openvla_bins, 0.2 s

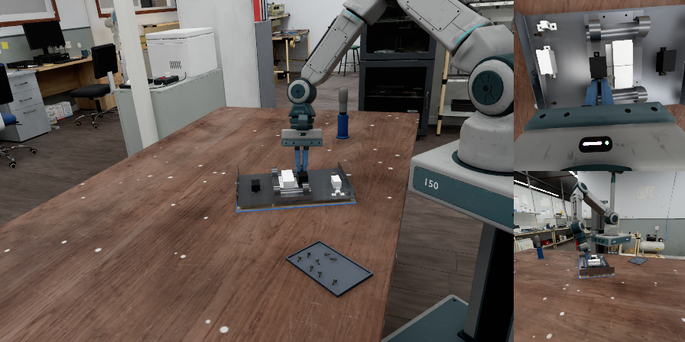R 127 1 1111, 1 99 12, -100 1 -1, 6. Base. Camera 497, -7 -91 -40

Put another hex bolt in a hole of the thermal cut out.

128 128 128 128 128 128 13 128 128 128
